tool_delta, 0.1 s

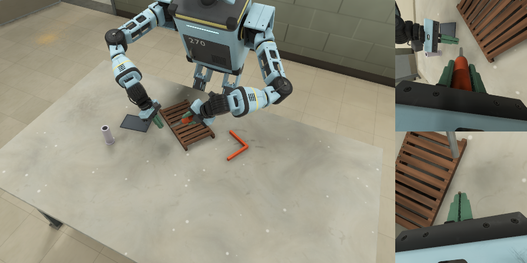R -185 1041 922, 45 87 -21, -42 0 -91, 2. L -43 909 841, -62 72 31, 65 69 -31, 30. Base. Camera 1118, 0 76 65, 100 0 0

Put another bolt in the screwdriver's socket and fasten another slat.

R519506506499509501498 L496498507503500502471
